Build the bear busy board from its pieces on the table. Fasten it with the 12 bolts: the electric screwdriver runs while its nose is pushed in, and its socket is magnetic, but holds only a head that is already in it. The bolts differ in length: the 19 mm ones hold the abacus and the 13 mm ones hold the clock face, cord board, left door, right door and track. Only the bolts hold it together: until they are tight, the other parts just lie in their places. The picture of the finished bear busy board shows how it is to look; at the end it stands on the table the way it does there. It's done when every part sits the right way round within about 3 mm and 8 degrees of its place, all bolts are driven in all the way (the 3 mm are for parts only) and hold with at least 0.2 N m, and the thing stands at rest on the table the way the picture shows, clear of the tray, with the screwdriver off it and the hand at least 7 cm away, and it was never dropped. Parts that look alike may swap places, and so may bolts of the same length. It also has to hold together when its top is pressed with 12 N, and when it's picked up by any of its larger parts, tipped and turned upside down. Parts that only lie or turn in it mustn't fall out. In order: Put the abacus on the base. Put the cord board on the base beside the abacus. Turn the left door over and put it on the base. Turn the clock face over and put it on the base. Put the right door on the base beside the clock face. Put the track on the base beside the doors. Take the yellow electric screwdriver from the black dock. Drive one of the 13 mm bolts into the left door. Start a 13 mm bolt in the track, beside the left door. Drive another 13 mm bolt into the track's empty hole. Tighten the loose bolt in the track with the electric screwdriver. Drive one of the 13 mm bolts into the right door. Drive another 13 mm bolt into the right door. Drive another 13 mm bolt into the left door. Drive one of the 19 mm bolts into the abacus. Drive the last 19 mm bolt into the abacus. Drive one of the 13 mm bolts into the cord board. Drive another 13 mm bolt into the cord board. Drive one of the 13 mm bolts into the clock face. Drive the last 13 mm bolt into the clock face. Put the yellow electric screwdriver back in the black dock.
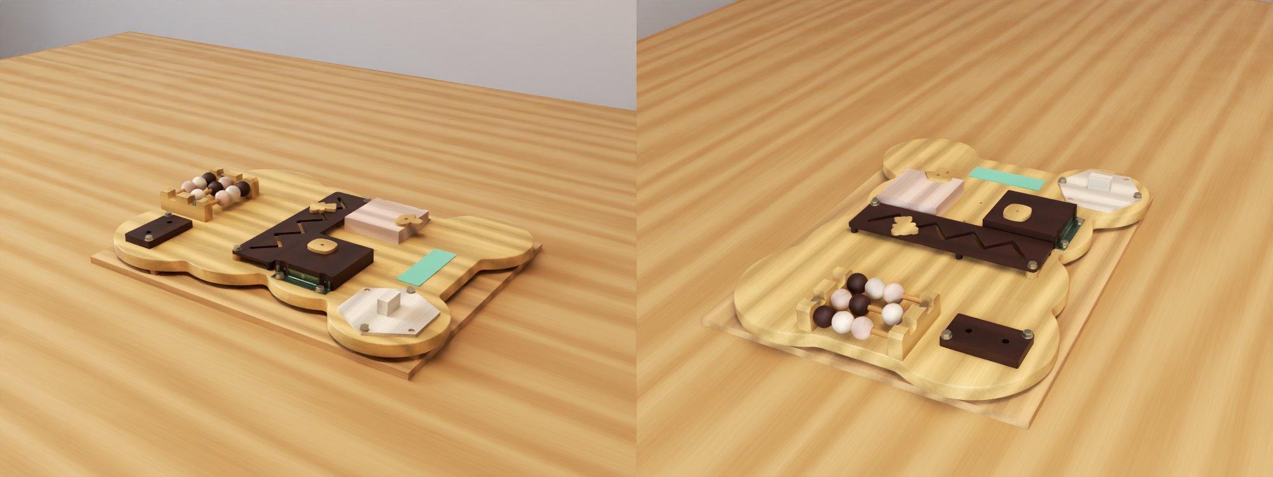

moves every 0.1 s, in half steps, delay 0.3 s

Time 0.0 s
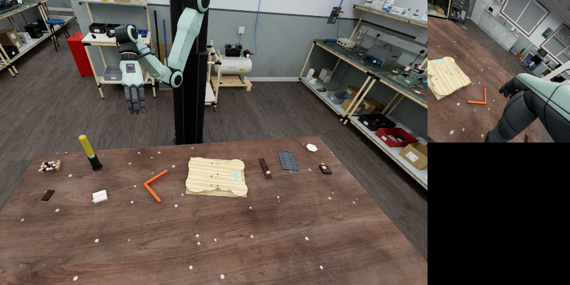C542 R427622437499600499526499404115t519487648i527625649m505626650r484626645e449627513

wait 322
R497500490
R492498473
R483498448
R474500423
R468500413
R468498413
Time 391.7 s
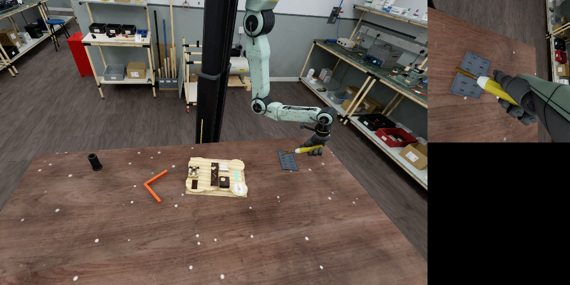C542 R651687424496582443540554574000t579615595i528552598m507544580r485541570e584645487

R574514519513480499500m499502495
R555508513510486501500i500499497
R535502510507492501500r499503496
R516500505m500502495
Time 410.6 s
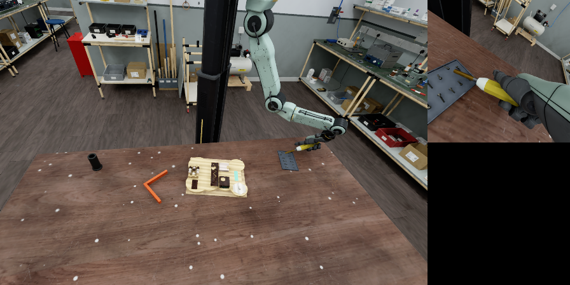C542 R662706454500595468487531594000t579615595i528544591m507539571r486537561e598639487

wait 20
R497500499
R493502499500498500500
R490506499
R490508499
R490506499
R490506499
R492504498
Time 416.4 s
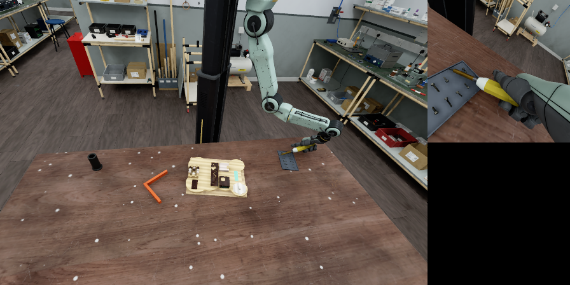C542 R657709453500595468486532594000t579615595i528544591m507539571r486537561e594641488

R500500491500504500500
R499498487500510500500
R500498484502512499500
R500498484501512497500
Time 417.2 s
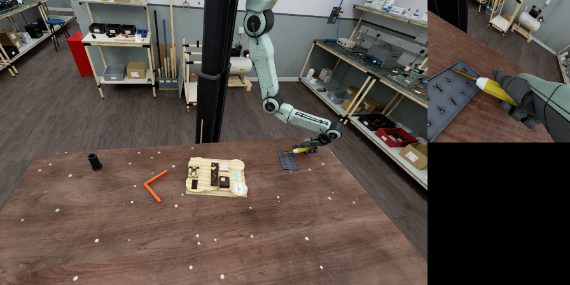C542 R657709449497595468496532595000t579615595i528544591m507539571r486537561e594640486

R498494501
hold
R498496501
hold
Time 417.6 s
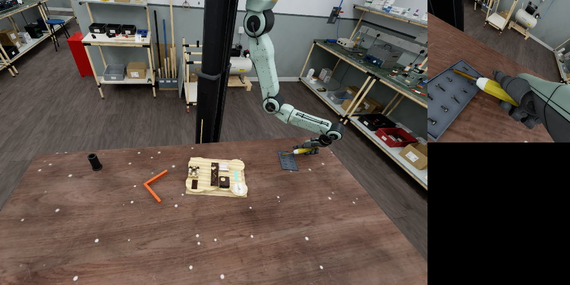C542 R657709447496595468499532595000t579615595i528544591m507539571r486537561e594640485

R501500502
R501502502
R503500501
R504498500
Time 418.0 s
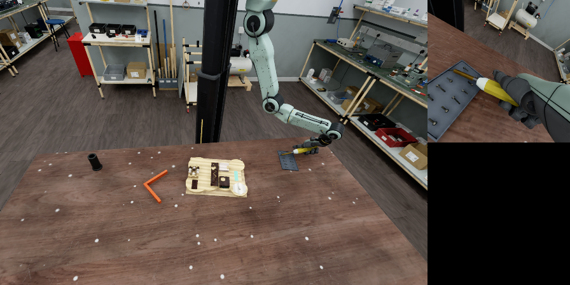C542 R657709447497595468499532595000t579615595i528544591m507539571r486537561e594640485

R507494501
R509492500
R510488501503500501500
R511488503507498501500
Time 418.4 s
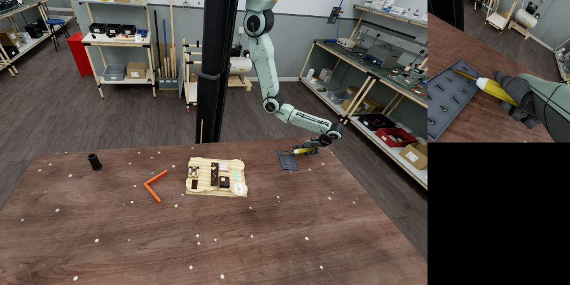C542 R658709447497595468499532595000t579615595i528544591m507539571r486537561e595640485

R511490503512496500500
R511492503514494501500
R508494502512496500500
hold
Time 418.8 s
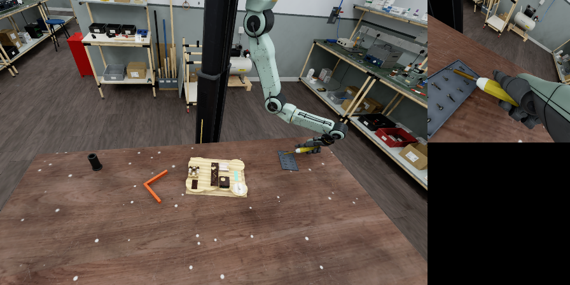C542 R660707448497596473497527596000t579615595i528544591m507539571r486537561e598638483

hold
hold
hold
hold
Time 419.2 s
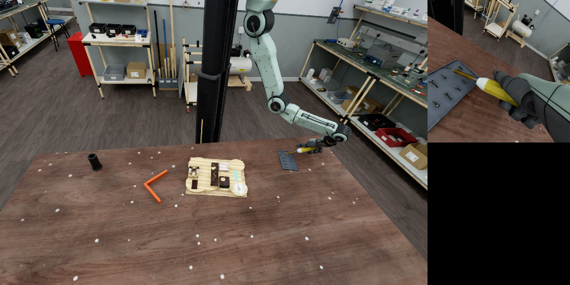C542 R661706448497597477495522597000t579615595i528544591m507539571r486537561e600636481

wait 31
R504496498
R514488492
R528478485
R544468476
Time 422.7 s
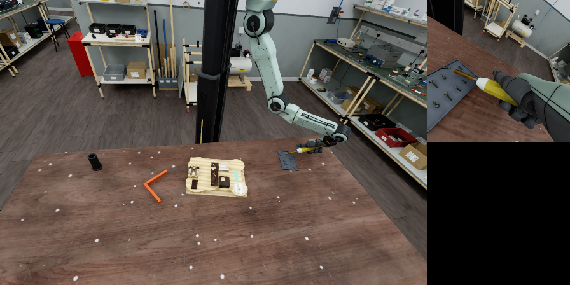C542 R661706448497597477495522597000t579615595i528544591m507539571r486537561e600636481

R556460469
R565452464
R567452463
R557456466
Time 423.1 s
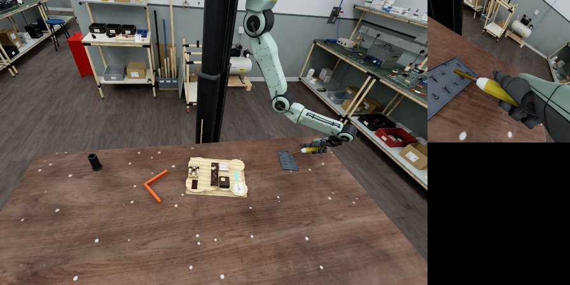C542 R669701444497597477495522597000t579615595i528544591m507539571r486537561e609628475

R548462471
R536470478
R526476486500500500500
R514486492
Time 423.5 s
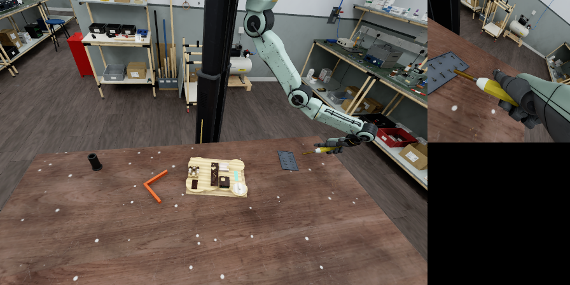C542 R682692436497597477495522597000t579615595i528544591m507539570r486537561e623611466

hold
hold
hold
hold
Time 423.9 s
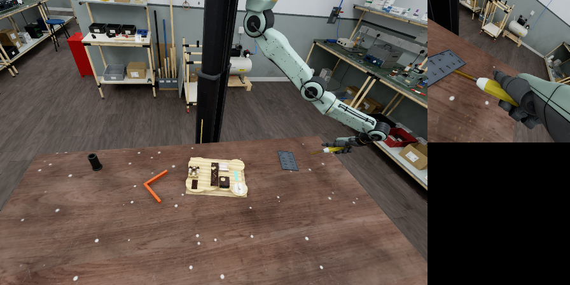C542 R687688433497597477495522597000t579615595i528544591m507539570r485537561e627603463

hold
B497500499
R497496495 B488500494
R490496485500502500500 B475500486
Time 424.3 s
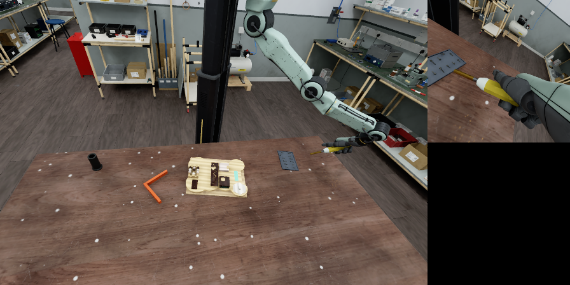C542 R687689433497597477495522597000t579615595i528544591m507539570r485537561e627603463

R479492478500504500500 B463501479
R474492473500506500500 B454501474
R479494478 B450501474
R490496490500502500500 B452501474
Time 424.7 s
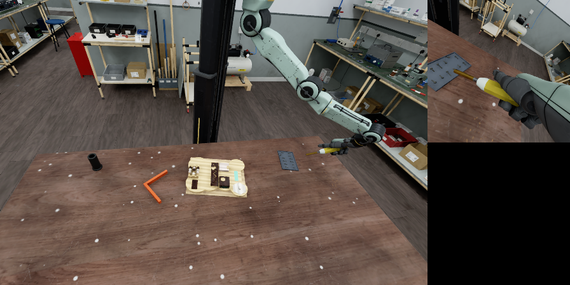C542 R673689429495597478500522597000t579615595i528544591m507539570r485537561e615602463

B457501476
R507502505 B465501482
R514500513500498500500 B477500489
R521500522501496502500 B490500496
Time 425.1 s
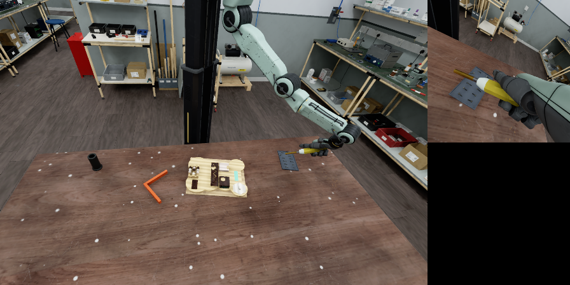C542 R644688425494597478510523597000t579615595i528544591m507539570r485537561e590602465

R526502527501494502500
R522502520
R509500513501498502500
hold
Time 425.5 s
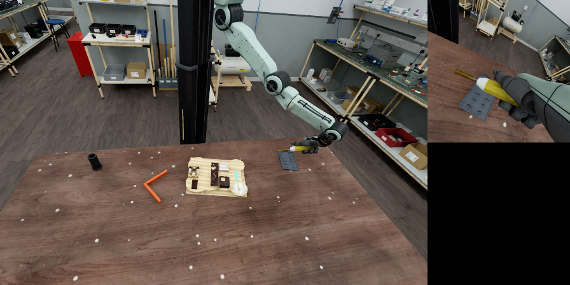C542 R640688430494597478510523597000t579615595i528544591m507539570r485537561e585603469

R496494502
hold
hold
hold
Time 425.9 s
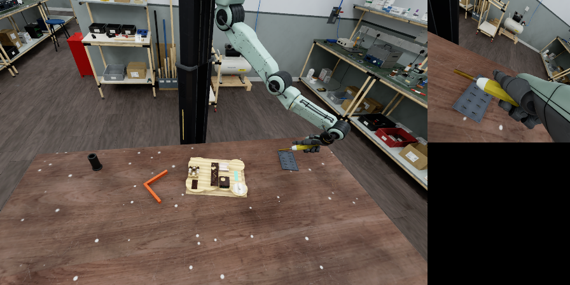C542 R641688432494597478509522597000t579615595i528544591m507539570r485537561e586603470

hold
hold
hold
R500498500501500497500
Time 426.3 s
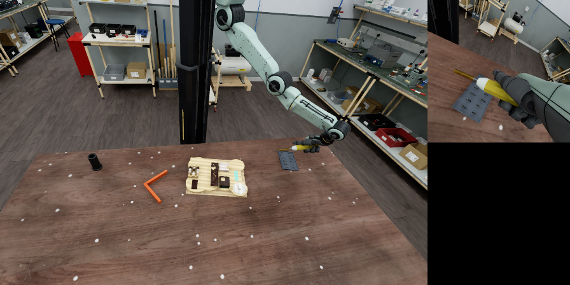C542 R641689432494597478509522597000t579615595i528544591m507539570r485537561e586603470

R497494499498502492500
R491488500497504486500
R488486502495504482500
R490484503494504481500
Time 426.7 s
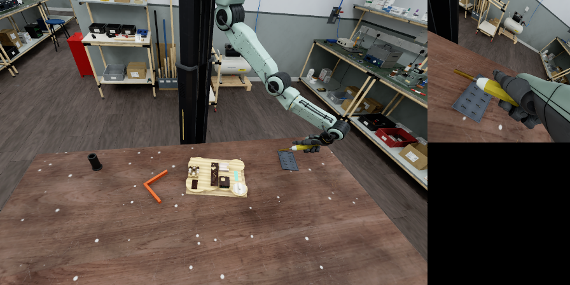C542 R642688431497597477510523597000t579615595i528544591m507539570r485537561e583607471

R491484500496504480500
R489482501495506475500
R488480502494508472500
R485480501492508468500i501500496
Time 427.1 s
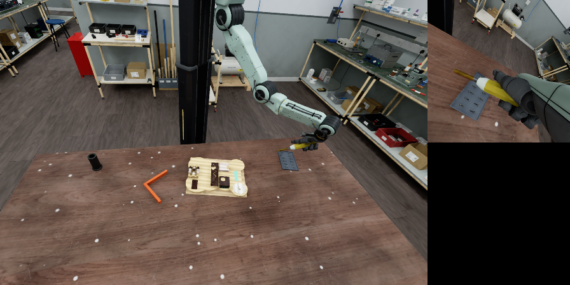C542 R640684432511596473517525595000t579615595i528544591m507539570r485537561e573622477

R485478501491506466500
R487480501491506466500
R488480500492508465500
R487480501492508465500i500500496
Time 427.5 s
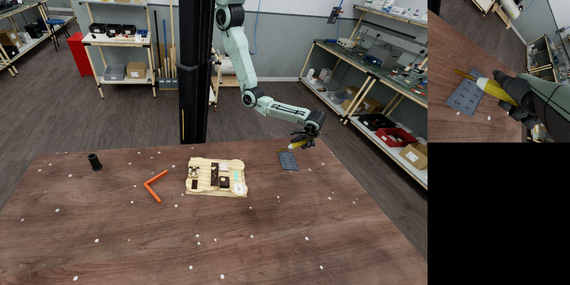C542 R638680432532588466529525592000t579615595i528544590m507539570r485537561e559634485

R487478501491508466500
R485480501491508466500
R486480503491506464500
R488480502491506464500
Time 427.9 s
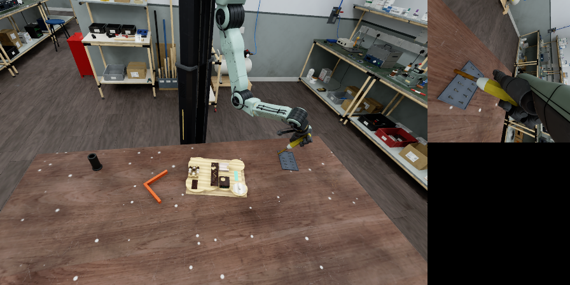C542 R636674431552574458541522589000t579615595i528543590m507539570r485537560e548642494

R489480501491508466500
R489482501492508468500i500500496
R490484503494506472500
R490490503496504480500
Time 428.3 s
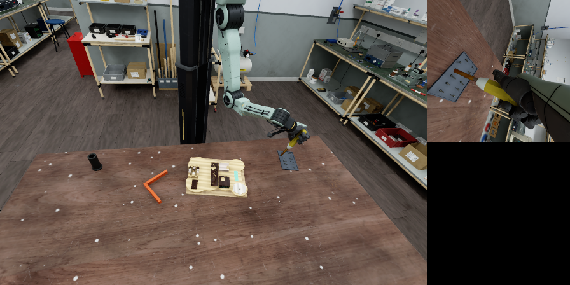C542 R634669431567555450551516585000t579615595i528543590m507539570r485537560e537648504

R493492499495504487500
hold
hold
hold
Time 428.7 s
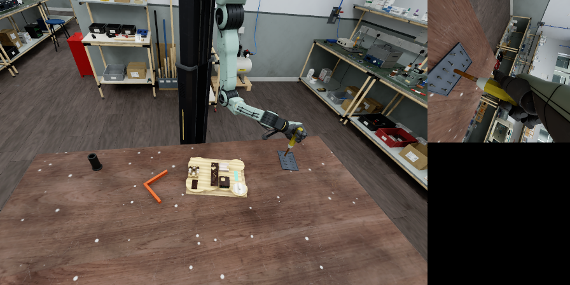C542 R632666431573540444557511582000t579615595i528543590m507539570r485537560e532650510

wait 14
R499500503
R497504515
R495510528
R494512535502500499500i500500496
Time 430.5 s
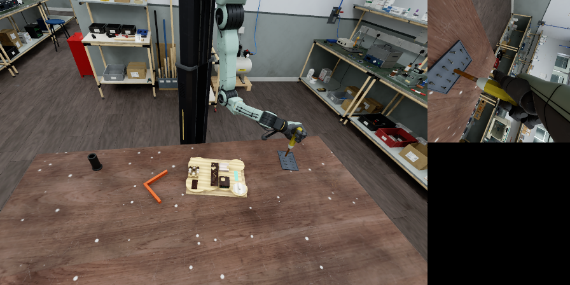C542 R632666431573540444557511582000t579615595i528543590m507539570r485537560e532650510

R495514537
R498514533500498500500
R499512528
R500504516
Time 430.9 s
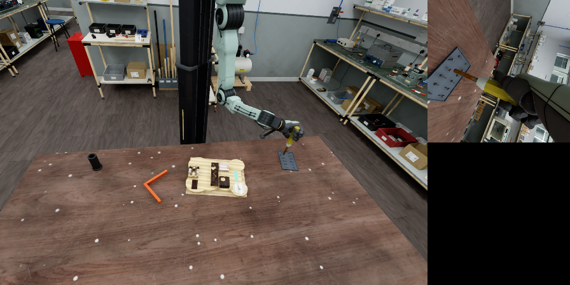C542 R631669438573540444557510582000t579615595i528543589m507539570r485537560e529651516

hold
hold
hold
hold
